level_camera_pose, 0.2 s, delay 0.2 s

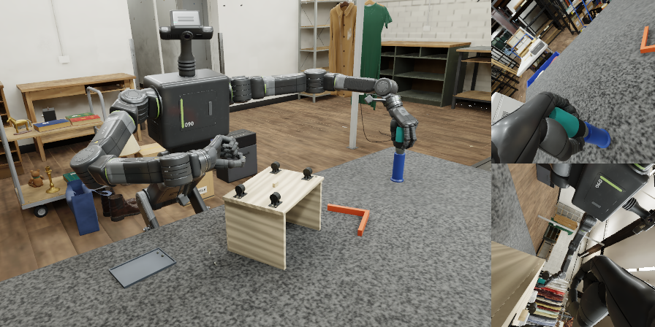R -14 357 981, 96 19 21, -18 -19 97, 0, tips 18 39 107, 19 51 108, 6 45 63, -10 43 56, -22 42 51. L 555 457 1339, 3 100 0, -43 1 91, 30, tips 15 -23 124, 23 -68 125, 6 -67 125, -10 -42 56, -22 -41 51. Base. Camera 600, -2 35 94, 100 4 0
R496589495596519521482481597000t500500500i500500500m500500500r500500500l500500500 L639614585503600500457501591030t500500500i500500500m500500500r500500500l500500500 B500500500

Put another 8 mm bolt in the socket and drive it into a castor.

R497589495596519521482481597000t502515490i503486490 L639609585503600500458501591015t502474492i498515496m500512495l501501501
